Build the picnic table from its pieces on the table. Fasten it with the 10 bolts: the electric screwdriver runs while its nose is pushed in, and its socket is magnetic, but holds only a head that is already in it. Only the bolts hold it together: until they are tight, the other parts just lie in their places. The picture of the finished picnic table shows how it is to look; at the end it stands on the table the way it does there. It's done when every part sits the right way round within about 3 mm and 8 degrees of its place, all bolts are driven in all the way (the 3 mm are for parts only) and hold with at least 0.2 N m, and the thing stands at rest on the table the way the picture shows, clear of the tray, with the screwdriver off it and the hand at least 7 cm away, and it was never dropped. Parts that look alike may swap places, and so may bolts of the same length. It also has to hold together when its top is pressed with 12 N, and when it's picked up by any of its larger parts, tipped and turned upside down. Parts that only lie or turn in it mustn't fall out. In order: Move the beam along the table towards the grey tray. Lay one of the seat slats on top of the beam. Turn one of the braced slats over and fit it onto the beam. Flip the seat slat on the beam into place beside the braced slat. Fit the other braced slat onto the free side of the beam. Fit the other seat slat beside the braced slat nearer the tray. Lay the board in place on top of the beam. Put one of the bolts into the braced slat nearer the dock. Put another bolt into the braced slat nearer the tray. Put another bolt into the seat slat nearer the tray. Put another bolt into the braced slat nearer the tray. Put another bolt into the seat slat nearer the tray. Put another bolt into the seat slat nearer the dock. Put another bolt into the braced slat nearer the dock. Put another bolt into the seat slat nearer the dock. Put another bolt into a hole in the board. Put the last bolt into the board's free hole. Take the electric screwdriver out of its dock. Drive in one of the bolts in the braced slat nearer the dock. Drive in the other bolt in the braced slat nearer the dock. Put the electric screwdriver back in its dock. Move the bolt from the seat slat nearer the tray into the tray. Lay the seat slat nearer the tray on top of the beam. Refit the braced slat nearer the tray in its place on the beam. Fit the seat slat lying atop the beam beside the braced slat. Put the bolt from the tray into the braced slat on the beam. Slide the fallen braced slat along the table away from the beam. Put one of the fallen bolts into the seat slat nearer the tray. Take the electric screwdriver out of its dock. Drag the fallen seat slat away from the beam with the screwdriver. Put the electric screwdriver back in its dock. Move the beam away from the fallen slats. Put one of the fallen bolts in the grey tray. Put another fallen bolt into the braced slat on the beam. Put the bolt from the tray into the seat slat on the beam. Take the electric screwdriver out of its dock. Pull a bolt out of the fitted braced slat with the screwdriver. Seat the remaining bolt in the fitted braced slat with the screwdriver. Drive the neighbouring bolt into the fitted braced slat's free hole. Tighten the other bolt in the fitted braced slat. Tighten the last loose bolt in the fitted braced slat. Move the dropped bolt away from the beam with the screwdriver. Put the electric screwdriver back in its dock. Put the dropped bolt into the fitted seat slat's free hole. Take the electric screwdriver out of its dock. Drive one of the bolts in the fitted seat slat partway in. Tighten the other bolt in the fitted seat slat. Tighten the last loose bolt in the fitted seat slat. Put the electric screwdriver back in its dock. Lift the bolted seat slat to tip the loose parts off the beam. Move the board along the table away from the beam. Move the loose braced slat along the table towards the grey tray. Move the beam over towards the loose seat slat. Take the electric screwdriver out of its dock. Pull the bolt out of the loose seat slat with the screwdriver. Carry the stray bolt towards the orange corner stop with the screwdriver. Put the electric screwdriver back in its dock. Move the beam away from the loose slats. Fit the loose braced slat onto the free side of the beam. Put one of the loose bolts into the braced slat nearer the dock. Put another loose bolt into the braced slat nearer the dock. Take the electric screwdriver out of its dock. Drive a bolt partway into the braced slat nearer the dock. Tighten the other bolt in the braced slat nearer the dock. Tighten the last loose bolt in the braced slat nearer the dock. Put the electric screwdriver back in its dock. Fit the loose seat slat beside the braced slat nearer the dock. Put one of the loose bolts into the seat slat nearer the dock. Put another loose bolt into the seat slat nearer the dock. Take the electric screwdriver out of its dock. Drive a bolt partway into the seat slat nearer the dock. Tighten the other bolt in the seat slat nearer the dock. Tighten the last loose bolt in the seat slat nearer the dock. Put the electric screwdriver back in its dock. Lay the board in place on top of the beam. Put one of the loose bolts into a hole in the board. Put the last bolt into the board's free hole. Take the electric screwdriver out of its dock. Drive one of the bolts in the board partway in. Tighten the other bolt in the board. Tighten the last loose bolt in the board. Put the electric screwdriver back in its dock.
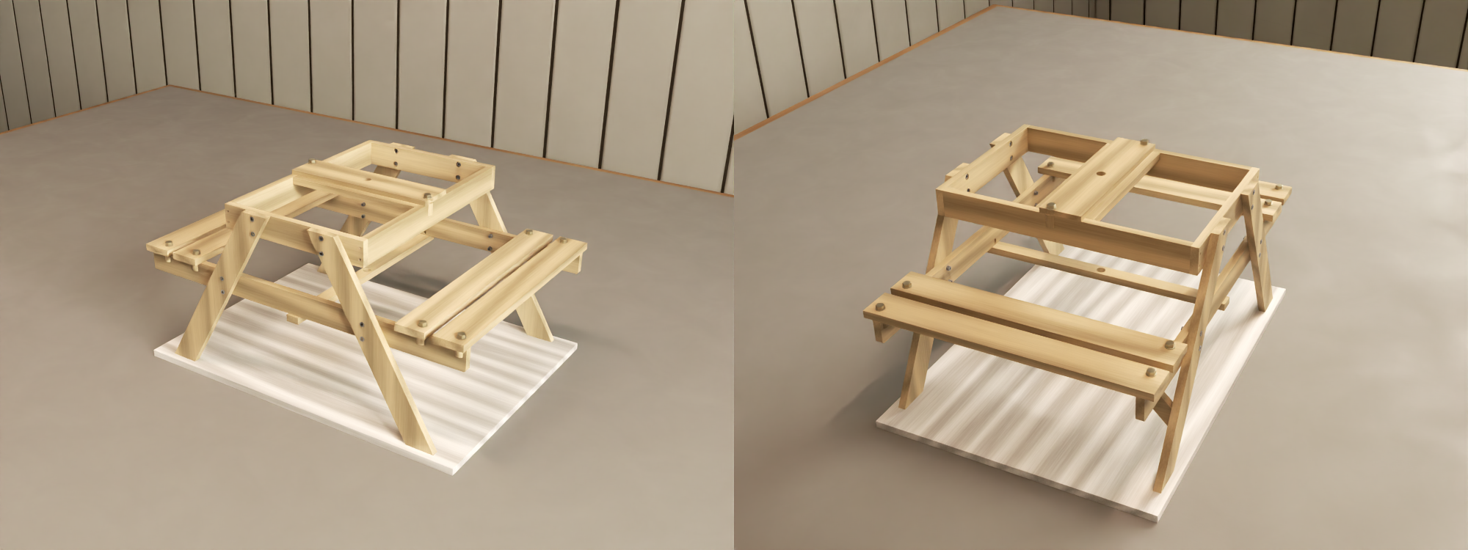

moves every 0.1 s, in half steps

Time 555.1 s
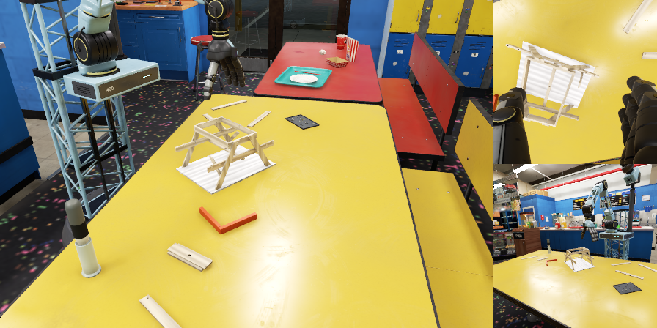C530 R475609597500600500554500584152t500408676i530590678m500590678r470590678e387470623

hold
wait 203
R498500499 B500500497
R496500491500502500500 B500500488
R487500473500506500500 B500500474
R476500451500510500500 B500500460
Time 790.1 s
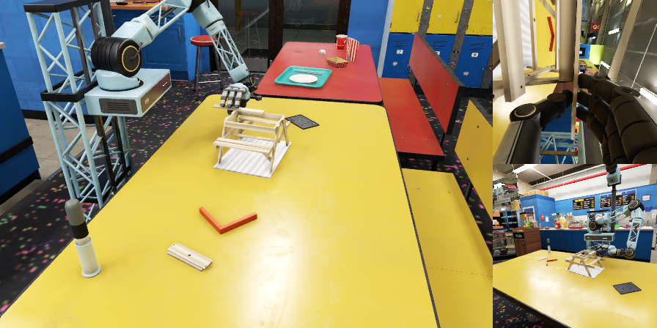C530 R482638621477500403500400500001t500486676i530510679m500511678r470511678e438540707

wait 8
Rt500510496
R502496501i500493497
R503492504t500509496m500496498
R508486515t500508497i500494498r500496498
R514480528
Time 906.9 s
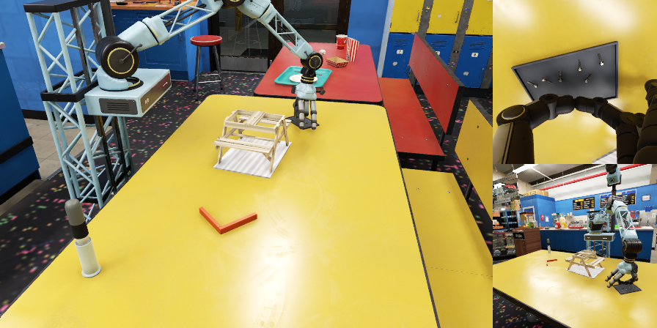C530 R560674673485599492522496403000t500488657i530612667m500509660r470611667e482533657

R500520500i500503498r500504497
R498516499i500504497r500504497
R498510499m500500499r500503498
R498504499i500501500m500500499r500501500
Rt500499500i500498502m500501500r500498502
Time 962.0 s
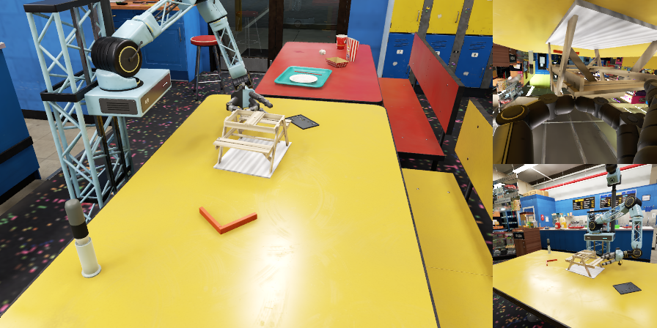C530 R495649633502515401600501502000t500487658i530611668m500510660r470611668e446532698

hold
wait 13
Rm500497498
R500504500
hold
hold
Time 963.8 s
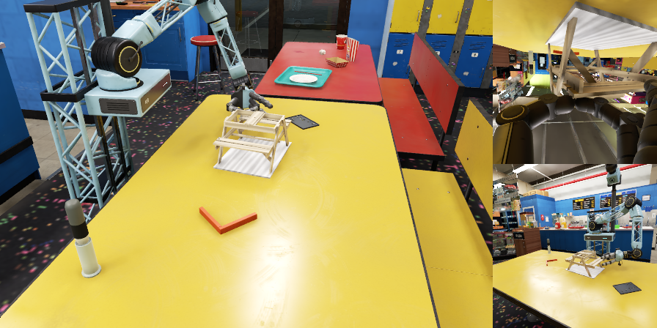C530 R495649633502515401600501502000t500487658i530611668m500510660r470611668e446533698

hold
R499500497
hold
hold
hold
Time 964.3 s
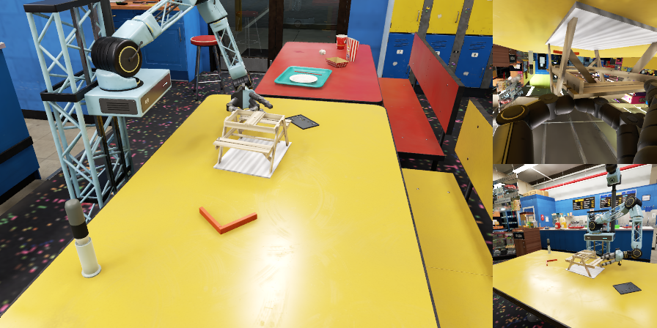C530 R495649633502515401600501502000t500488658i530611668m500509660r470611668e446533698

hold
hold
hold
hold
R500500500
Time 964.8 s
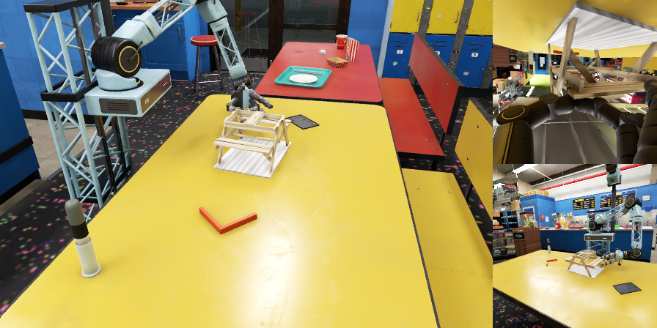C530 R495649633502515401600501502000t500488657i530611668m500508659r470611668e446533698

hold
hold
hold
hold
hold
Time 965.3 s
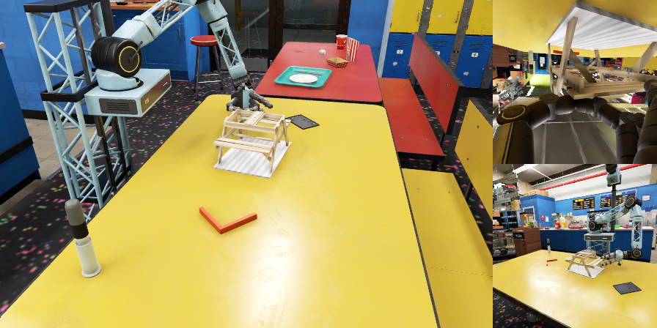C530 R495649633502515401600501502000t500489657i530611668m500508659r470611668e446533698

Ri500501500m500499500
Rt500499501i500506496m500501501r500506496
Rt500497501i500511492m500504501r500511491
Rt500496501i500512490m500505501r500513490
hold
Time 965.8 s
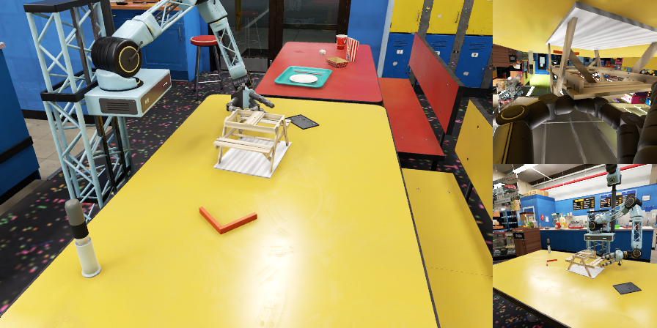C530 R495649633502515401600501502000t500487657i530620661m500511660r470620661e446533698

hold
hold
hold
hold
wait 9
R500494500
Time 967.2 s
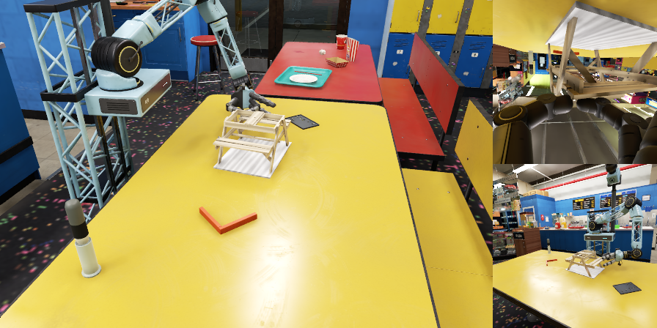C530 R495649633502515401600501502004t500485658i530624657m500513660r470624657e446533698

R499486502
R500482504
R499482506501500498500
R500474504506506494500
R501462498510514490500
